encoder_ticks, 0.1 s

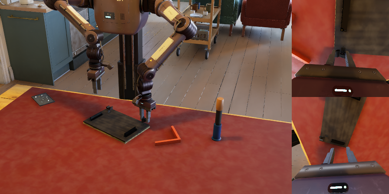R joints 103 3 -127 94 -53 10 -90, 436 5 202, 0 0 -100, 100 0 0, 38. L joints 75 46 -123 92 -47 -12 -67, 408 259 48, 0 0 -100, -38 -93 0, 30. Torso joints 854. Base. Camera 1922 746 1007, -85 -27 -46, -30 95 -1
3217,2085,606,3116,1439,2163,1021,38,2904,2570,650,3095,1517,1917,1280,30,854,0,0,2048

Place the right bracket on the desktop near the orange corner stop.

3217,2085,606,3117,1439,2163,1022,38,2897,2567,649,3088,1527,1915,1279,0,854,0,0,2048
